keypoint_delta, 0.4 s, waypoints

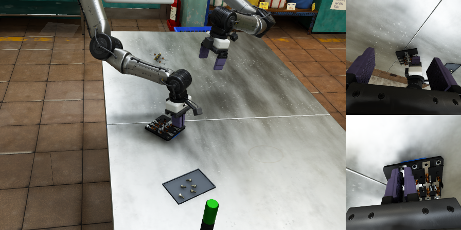R 93 820 1102, 8 99 -6, -62 0 -79, 8. L 206 637 1275, -13 99 -7, 49 0 -87, 94. Base. Camera 867, 5 58 81, 100 -9 0

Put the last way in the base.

R500494500503500504497500496 L500500500
